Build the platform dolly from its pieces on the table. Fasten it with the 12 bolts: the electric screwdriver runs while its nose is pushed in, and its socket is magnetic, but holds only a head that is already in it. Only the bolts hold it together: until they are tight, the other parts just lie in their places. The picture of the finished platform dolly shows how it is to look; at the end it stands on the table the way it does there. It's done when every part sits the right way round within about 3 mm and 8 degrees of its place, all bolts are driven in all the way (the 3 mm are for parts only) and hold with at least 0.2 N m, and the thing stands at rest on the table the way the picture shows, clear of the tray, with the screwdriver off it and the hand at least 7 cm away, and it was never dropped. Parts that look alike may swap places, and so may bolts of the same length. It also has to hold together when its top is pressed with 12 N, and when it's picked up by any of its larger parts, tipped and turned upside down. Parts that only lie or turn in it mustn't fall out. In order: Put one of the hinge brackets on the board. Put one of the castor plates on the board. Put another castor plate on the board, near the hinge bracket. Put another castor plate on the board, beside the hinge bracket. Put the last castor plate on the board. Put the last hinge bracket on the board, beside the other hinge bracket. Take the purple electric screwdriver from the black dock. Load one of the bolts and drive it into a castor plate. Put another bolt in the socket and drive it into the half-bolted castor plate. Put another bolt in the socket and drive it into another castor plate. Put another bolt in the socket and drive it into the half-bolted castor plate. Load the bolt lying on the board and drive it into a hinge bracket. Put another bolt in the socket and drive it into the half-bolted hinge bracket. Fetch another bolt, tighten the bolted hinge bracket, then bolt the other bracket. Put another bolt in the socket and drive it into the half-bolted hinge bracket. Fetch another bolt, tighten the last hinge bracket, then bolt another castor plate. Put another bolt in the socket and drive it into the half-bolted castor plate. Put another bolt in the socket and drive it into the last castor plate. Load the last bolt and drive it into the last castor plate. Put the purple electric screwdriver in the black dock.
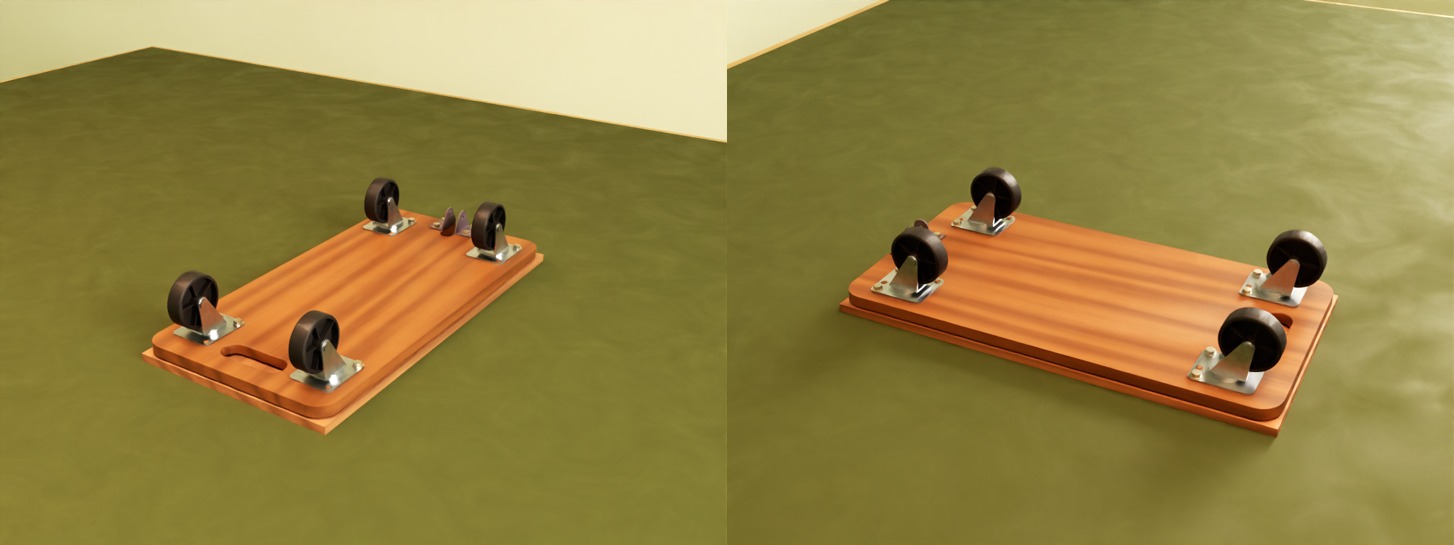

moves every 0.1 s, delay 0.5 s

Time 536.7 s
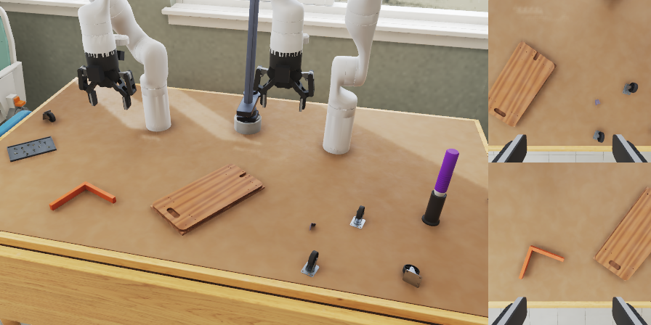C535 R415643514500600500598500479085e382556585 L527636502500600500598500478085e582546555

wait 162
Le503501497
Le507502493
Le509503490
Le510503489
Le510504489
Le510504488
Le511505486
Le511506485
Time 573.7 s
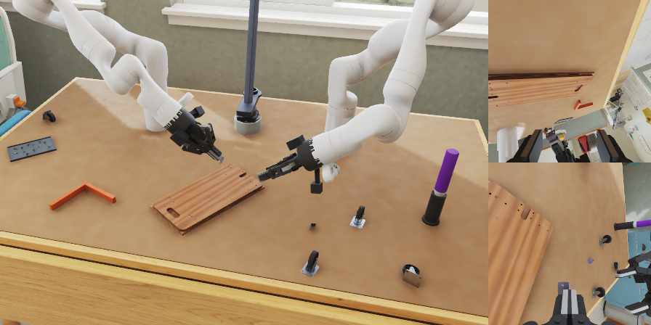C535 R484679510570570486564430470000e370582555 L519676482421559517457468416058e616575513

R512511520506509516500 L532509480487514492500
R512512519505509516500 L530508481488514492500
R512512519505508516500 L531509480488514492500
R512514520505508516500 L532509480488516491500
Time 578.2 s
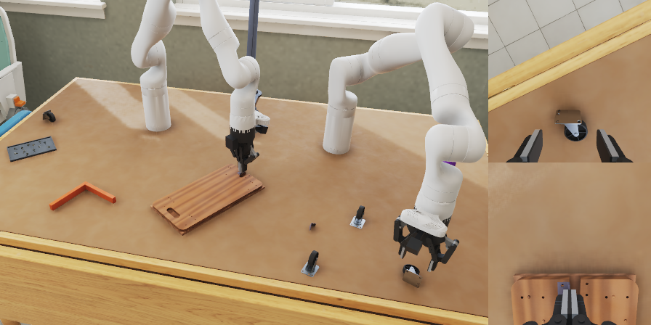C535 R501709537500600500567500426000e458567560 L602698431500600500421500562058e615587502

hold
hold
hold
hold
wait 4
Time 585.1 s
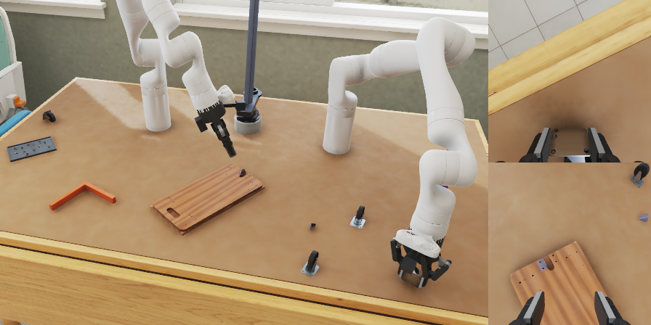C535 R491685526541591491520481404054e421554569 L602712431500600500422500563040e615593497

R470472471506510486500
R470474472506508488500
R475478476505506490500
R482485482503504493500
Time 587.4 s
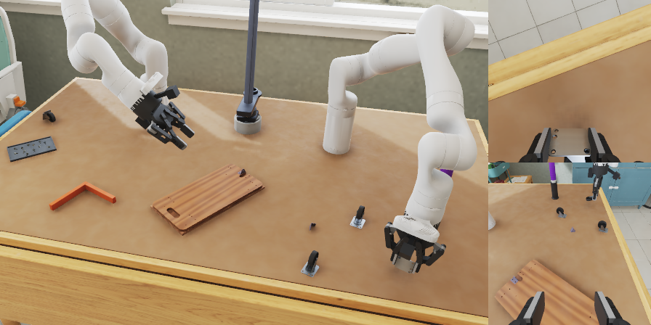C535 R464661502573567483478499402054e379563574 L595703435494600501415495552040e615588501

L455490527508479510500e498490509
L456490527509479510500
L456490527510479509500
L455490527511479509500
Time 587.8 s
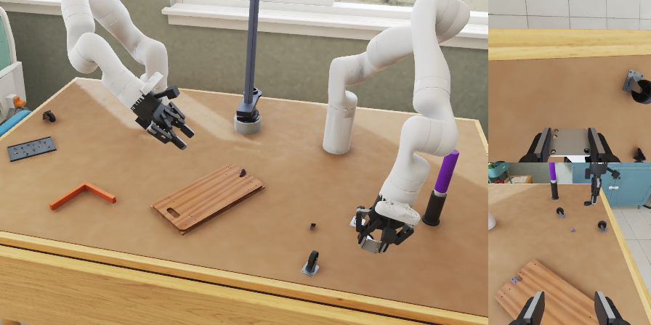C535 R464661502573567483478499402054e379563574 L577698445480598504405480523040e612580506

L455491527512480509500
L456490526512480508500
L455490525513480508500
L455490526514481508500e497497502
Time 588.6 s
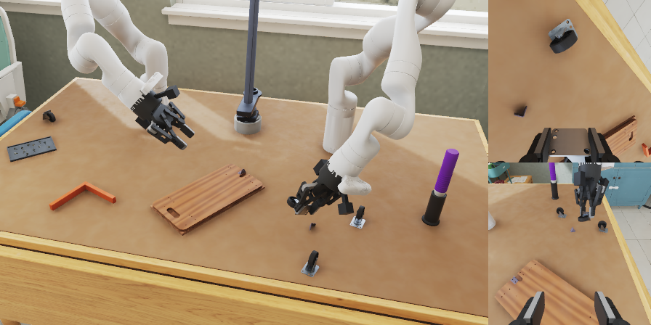C535 R464661502573567483478499402054e379563574 L539690468452587510419461455040e606571513

R501500499 L455490527517484508500
R503503499 L456489526517484507500
R507507498 L457490526518485507500
R511511497 L459490524517486507500
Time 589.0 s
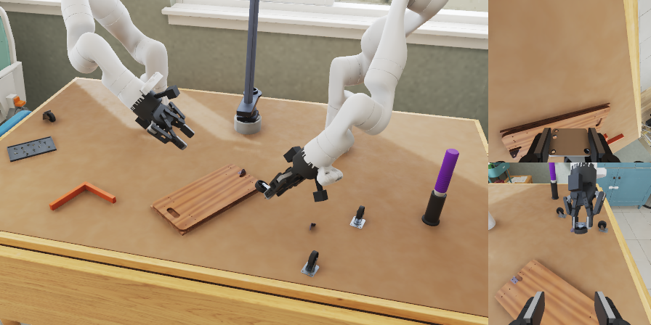C535 R464661502573567483478499402054e379563574 L520686479440579513440467427040e603569514

R513511496 L465491521515489506500
R511510497 L475493515510492504500e501509491
R507507498 L485496509506495503500
R503503499 L494498503
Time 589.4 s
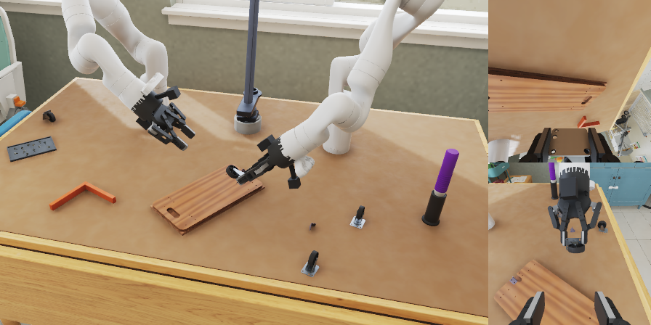C535 R465662501572567483478499402054e379563573 L502682491429568516463483409040e600570512

L499499501501500501500
hold
hold
hold
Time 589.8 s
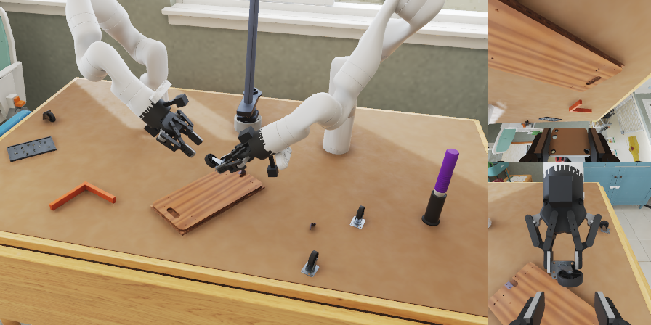C535 R470666500573567484479499402054e380565568 L488679499422560517478499403040e598573509

hold
hold
R501501500
R503503499
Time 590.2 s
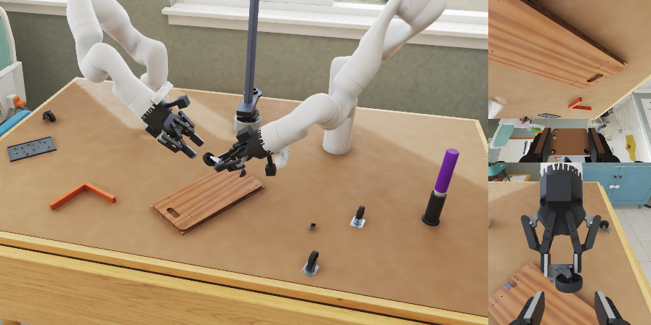C535 R471667500573567483478499402054e380566567 L488678499421559518478500402040e599574508

R506505499
R510508498
R513511498
R513511498500499500500
R510509498
R507507498
R505505499
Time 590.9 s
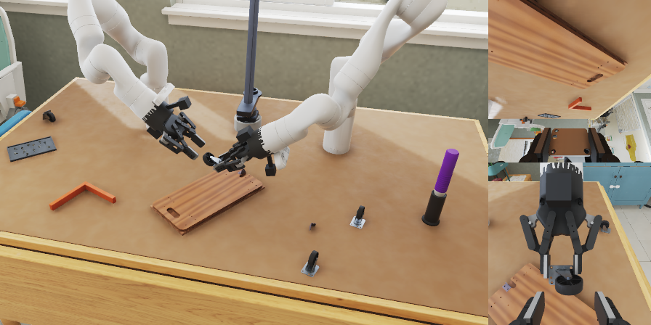C535 R472668499573567483479499402054e380567566 L488678499421559518478500402040e599574508

hold
hold
R500499500500500500471
hold
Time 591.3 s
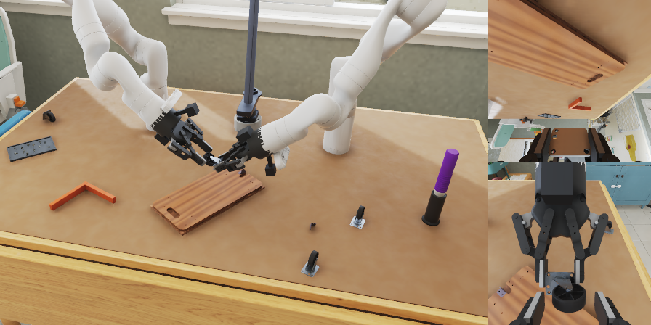C535 R477672499573567484479499402054e381570560 L488678499421559518478500402040e599574508

R500500500
hold
hold
hold
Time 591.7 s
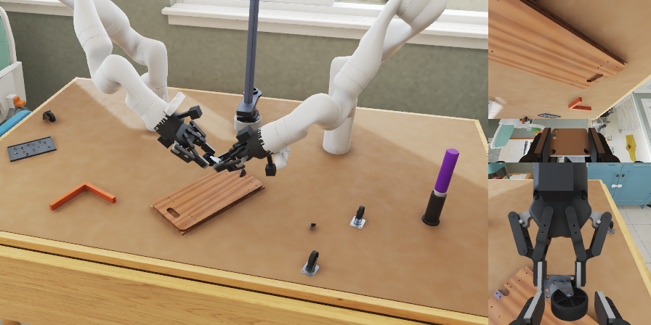C535 R478673498573567484479499402054e382570559 L488678499421559518478500402040e599574508

R500500500
hold
hold
hold
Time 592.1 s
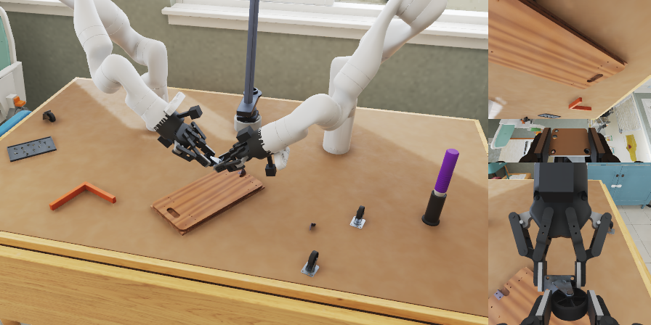C535 R478673498573567484479499402038e382570559 L488678499421559518478500402040e599574508

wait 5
L500500500500500500518
hold
hold
hold
hold
L504497499
L510493498
L517487496499501500500
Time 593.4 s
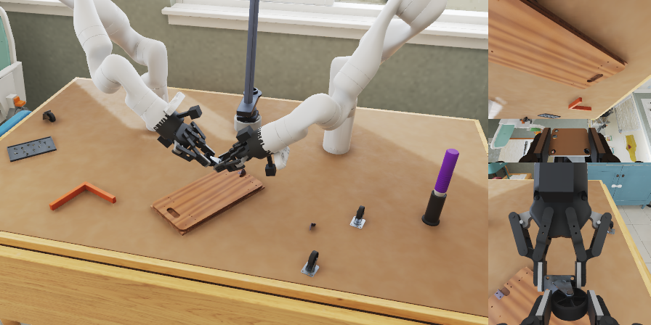C535 R478673498573567484479499402038e382570559 L488678499421559518478500402048e599574508

L521484495497502500496
R497502500502501502500 L520484494493505501500
R493504500504503504500 L515486496490508503500
R488507500506505508500 L508490498486511504500
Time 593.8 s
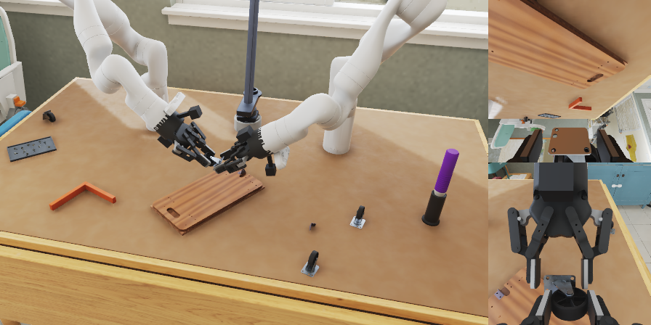C535 R478673498573567484479499402038e382570559 L488678499421559518478500402059e599574508

R483510500508507511500 L503493498483513504500
R479512501510509514500 L499494500482514504500
R475513501511510516500 L499495499481514504500
R474514502511511517500 L499495499481514504500
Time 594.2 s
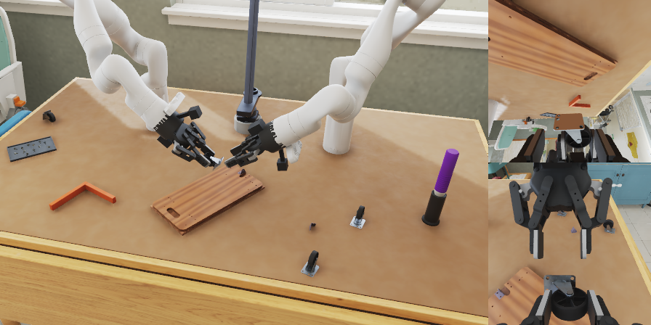C535 R478674498572568484479500402038e383570559 L496672497421559517475495403055e603568515

R473514501511512517500 L499495498481514504500
R474515501510512518500 L499495500481514504500
R474515501509513518500 L499495500481514505500e512507497
R474515502508513518500 L500496499481514505500
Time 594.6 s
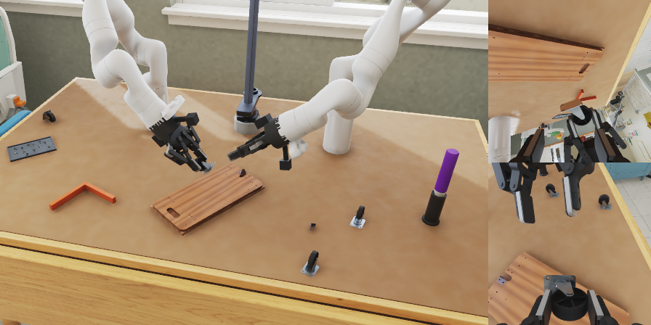C535 R471678499560579486469508405038e394563562 L498668497421559517459471413054e607568517

R473515501507513518500 L499496499482514504500
R476516501506512518500 L499495500482514504500
R479518501504511516500 L499495499481514504500
R484520501503508512500 L499495499481514504500
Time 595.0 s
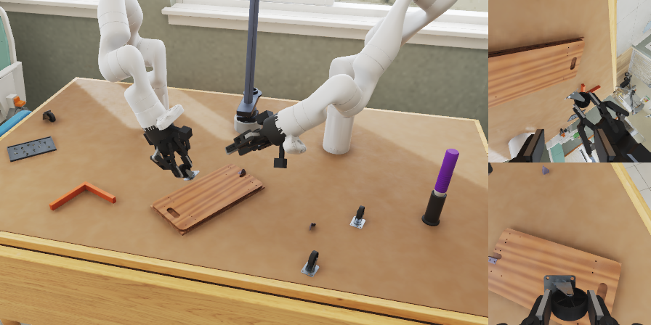C535 R460684499538592492451513414038e410559562 L498666496421559517446447435054e610569517

R489523501502505508500 L499494500482514504500
R495524501501503505500 L500495499483512504500
R499522500 L500496500485510504500
R499516500 L500498501490508503500
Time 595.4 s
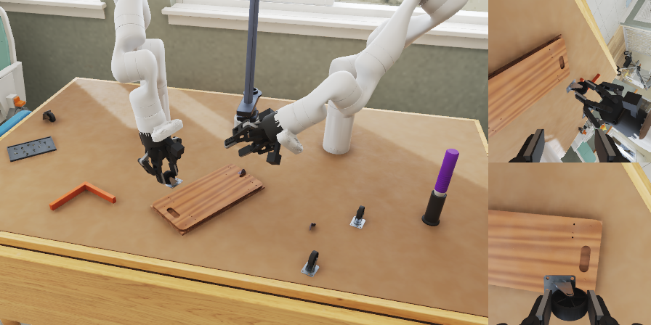C535 R449690500514599497433507426038e424560560 L497664496421559518439429465054e614572516

R500511501 L500499500494505502500
R500505500 L500499499497502501500
hold
hold
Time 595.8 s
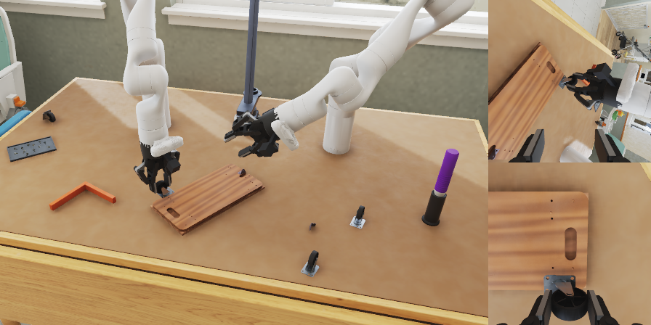C535 R444699500501600500426501433038e432564555 L497661495421559517440420498054e618574515

hold
hold
hold
R500500500
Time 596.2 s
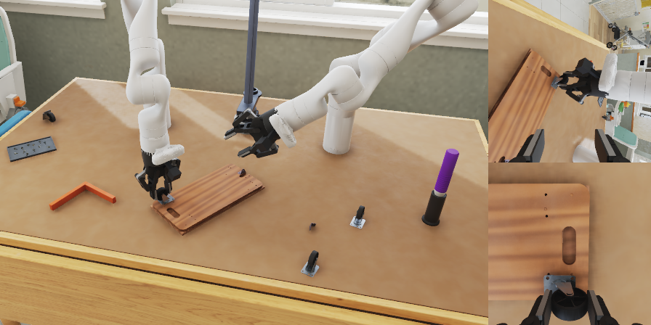C535 R444704500500600500426500433038e433566552 L497661496421558517443419512054e620575514

hold
R500501500
R501502500
R501503500
R501504500500499500500
R500504500
R500504500
R500503500
R500503500
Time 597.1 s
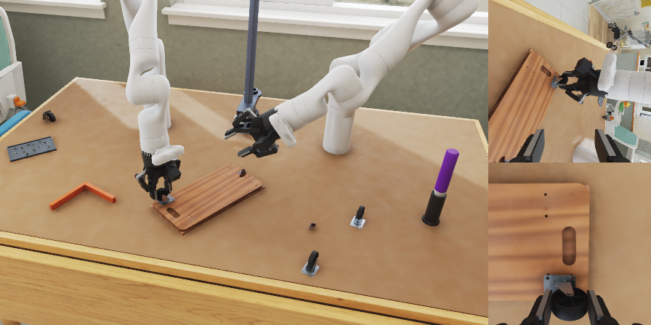C535 R444705500500600500426500433038e433567552 L497660496421558517443419512054e619575514

hold
hold
hold
hold
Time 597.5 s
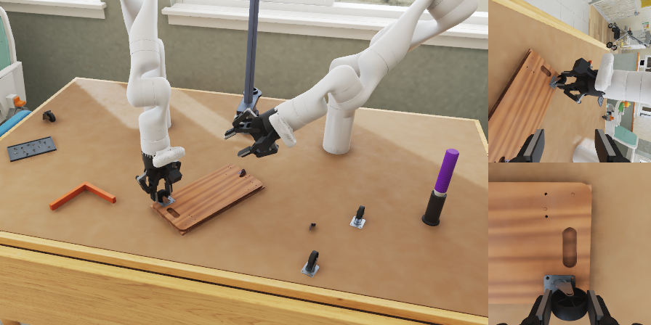C535 R444706500500600500427500432038e433567551 L497660496421558517443419512054e619575514

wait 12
R500503500500500500516
hold
hold
hold
hold
hold
R500498500
R500497500
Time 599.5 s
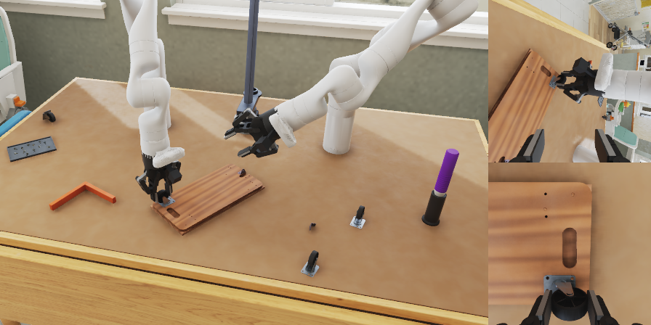C535 R444707500500600500427500432044e432567550 L497660496421558517443419512054e619575514

R500494500
R500490500
R500487500
R500488500
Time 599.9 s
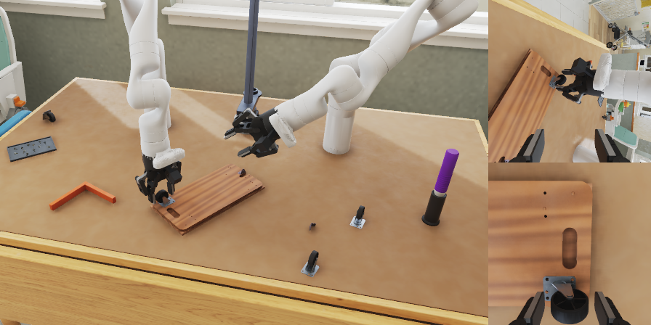C535 R444707500500600500427500432054e433568550 L497661496421558517443419512054e619575514

R498486502
R496481504
R489480510500500500496
R481485518
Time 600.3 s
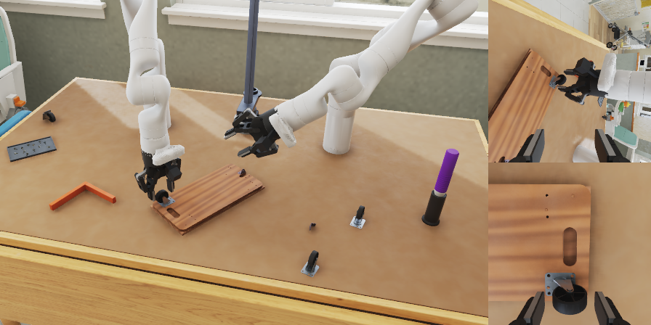C535 R444704500500600500427500432054e432567552 L497661496421558517443419512054e619575514

R471492527501499500500
R467497533
R463501537500499500500
R463501538500499500500
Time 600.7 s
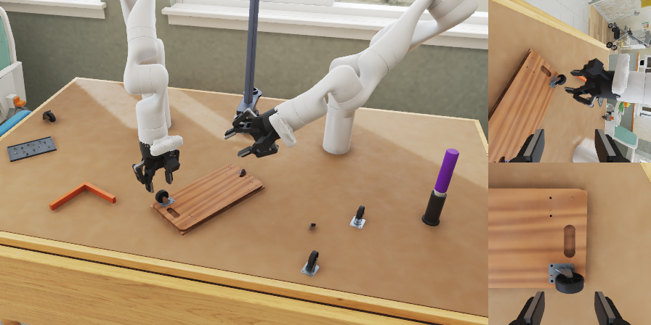C535 R443697501500600499427500432054e431563556 L497661496421558517443419512054e619575514

R463500537500498500500
R463501537
R463502538500499500500
R463502538500499500500
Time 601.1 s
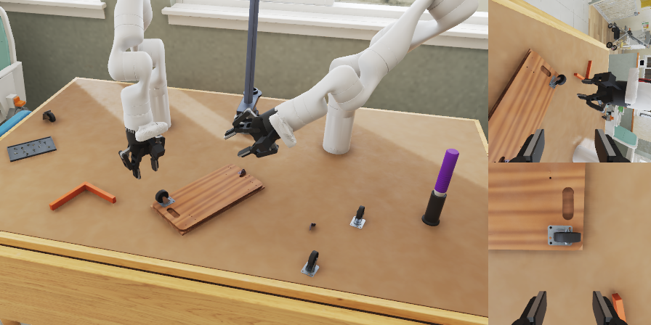C535 R430694513500600500427500431050e425557564 L497661496421558517443419512054e620575514

R463501538
R462501537500499501500
R462501537501498501500
R462501537
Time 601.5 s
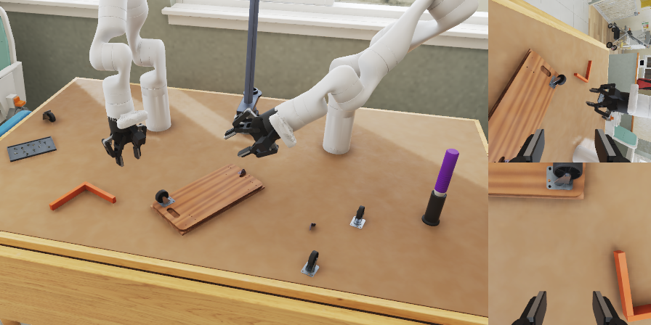C535 R415694529501600500429500429050e417552575 L497661496421558517443419512054e620575514

R462501537500499500500
R463501538500499500500
R463500538500499500500
R462501538500499500500
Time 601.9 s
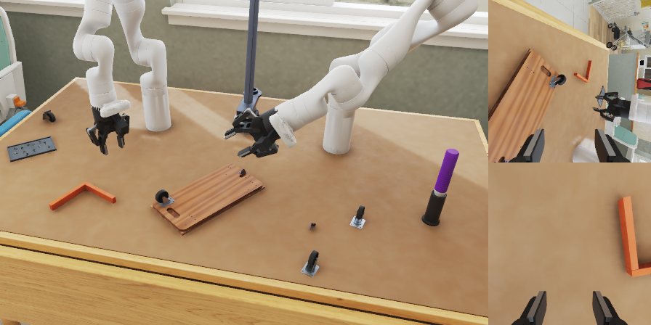C535 R399695545500600500430500428050e410549585 L497661496421558517443419512054e620575514

R462502538501499500500e488500513
R462501538501499501500
R462501538501499501500
R462501538500499500500
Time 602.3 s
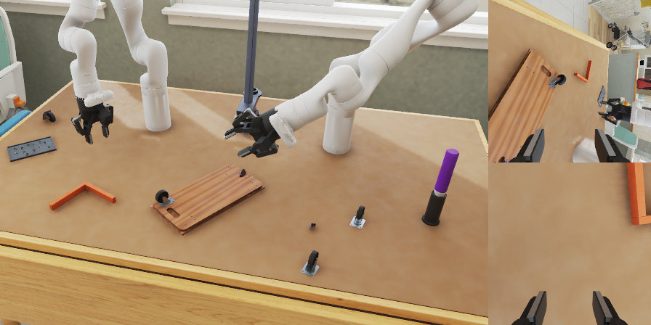C535 R383695561501600500432500427050e403547593 L497660496421558517443419512054e620575514

R462501538500499500500
R463501538500499501500
R463502537501498501500
R463502537
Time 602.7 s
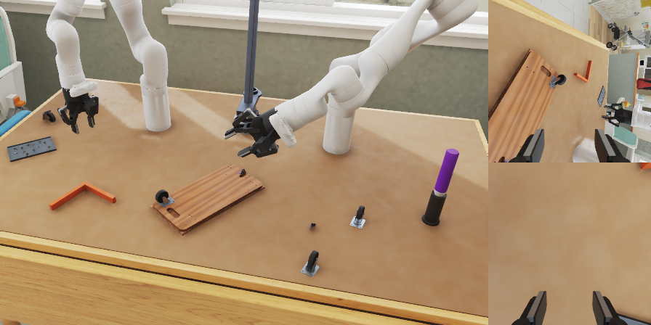C535 R367696577500600500433500425050e397547600 L497661496421558517443419512054e620575514

R462502537501499500500
R462503538500499500500
R462503537500499500500
R462502537
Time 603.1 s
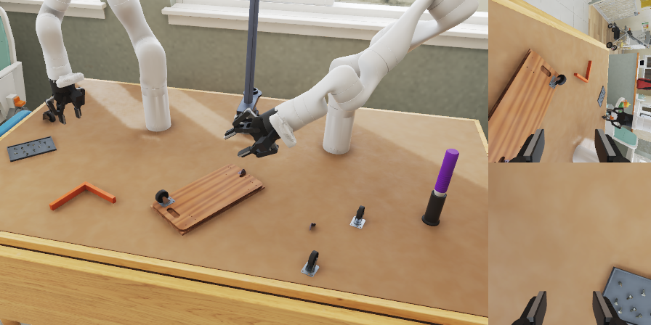C535 R351696594500600499435500424050e389548607 L497661496421558517443419512054e620575514

R464501535501499500500
R466500533
R473500526500499500500
R481501519500499501500
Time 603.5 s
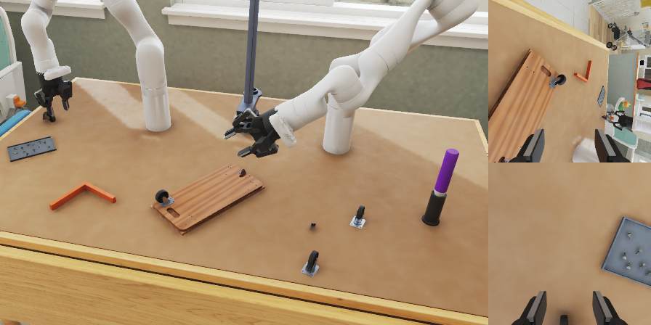C535 R335697610501600500437500423050e380551614 L497660496421558517443419512054e620575514

R490502510
hold
hold
hold
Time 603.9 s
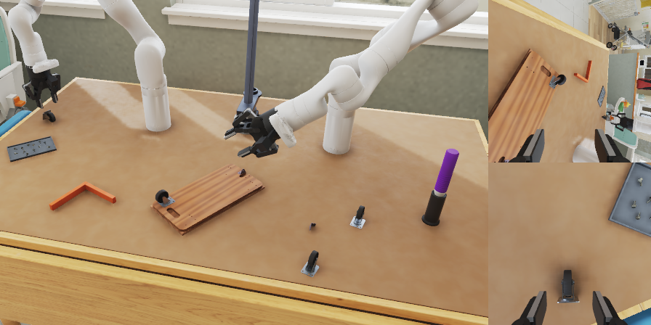C535 R319698625501600500438500422050e369557624 L497661496421558517443419512054e620575514

hold
hold
hold
hold
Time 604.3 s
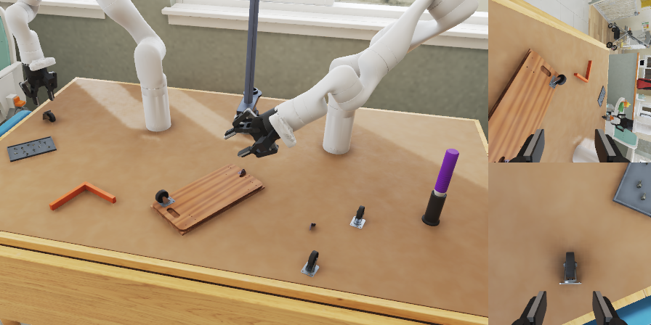C535 R316698628500600500438500421050e367558625 L497661496421558517443419512054e620575514

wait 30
R499501500
R498504501
R498509502
R497515502500499500500
R497519502
R497521502500499500500e484511499
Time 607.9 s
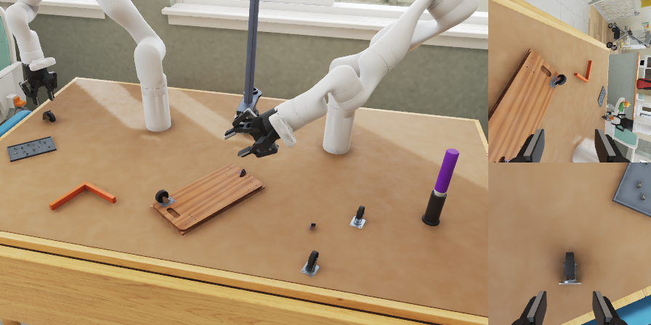C535 R316698628500600500438500421050e367558625 L497660496421558517443419512054e619575514

R498519502
R499516500
R500511501
R500507500
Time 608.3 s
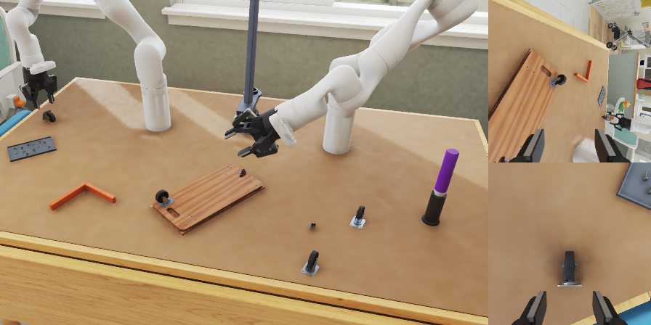C535 R315703629500600500439500421050e364560626 L497660496421558517443419512054e619575514

R500504500
R500502500
hold
hold
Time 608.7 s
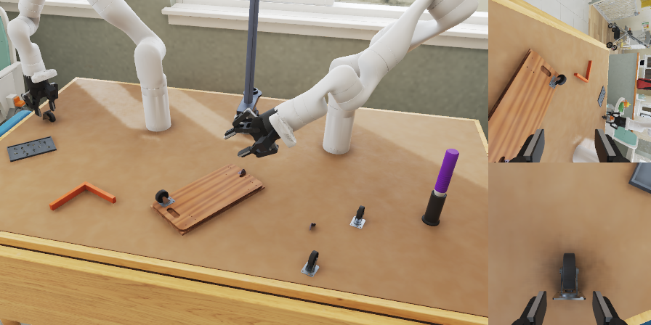C535 R314710629500600500439500421050e358564626 L497661496421558517443419512054e619575514

R500500500500500500468
hold
hold
hold
hold
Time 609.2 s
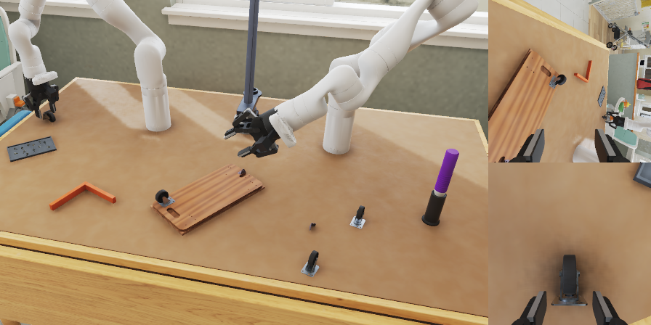C535 R314712629500600500439500421050e357566626 L497660496421558517443419512054e619575514

hold
hold
hold
hold
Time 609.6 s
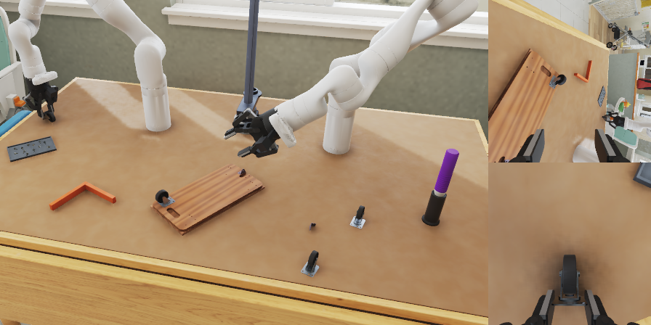C535 R314712629500600500439500421033e357566626 L497661496421558517443419512054e619575514

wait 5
R500499500
R500495500
R501488499
R504482496
R511479491500500499500
R521482483500499498500
R529487476499499497500
R537492470499499497500
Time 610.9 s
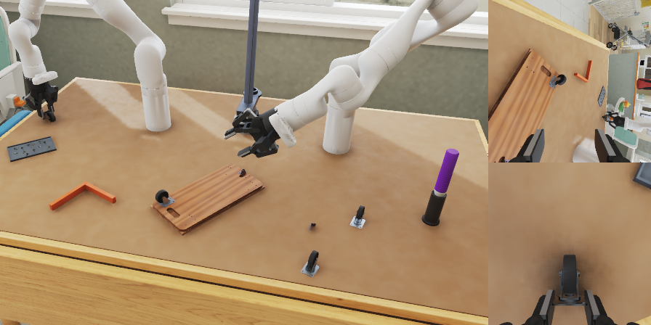C535 R315711629500600500439500421033e357565626 L497660496421558517443419512054e619575514

R539493468499499497500
R541494466499498496500
R541494467499498496500
R542494467499498496500
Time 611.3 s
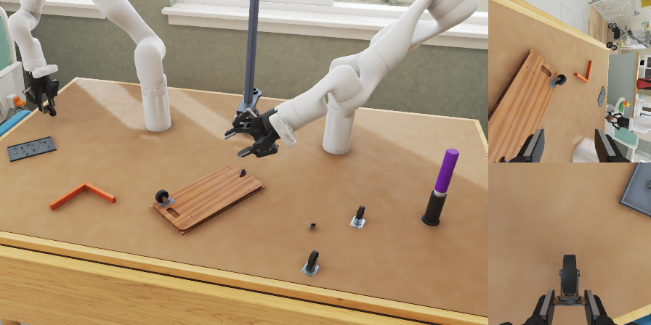C535 R319703625501600500440501420033e365560624 L497661496421558517443419512054e619575514

R542494467499499496500
R542494467499499496500
R542493467499498495500
R541493467498498495500
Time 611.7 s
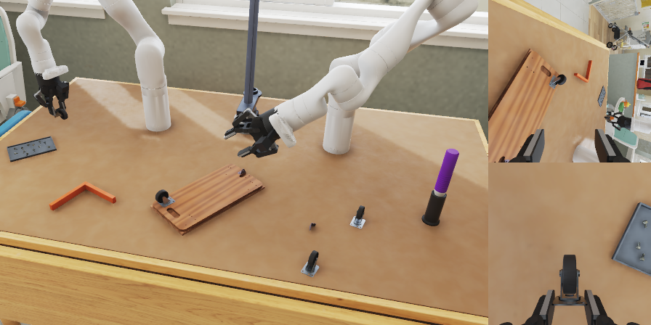C535 R335700612506600499441502419033e374554618 L497661496421559517443419512054e619575514

R541493467498498495500
R541493467498498495500
R542494467498498495500
R541494467498498495500
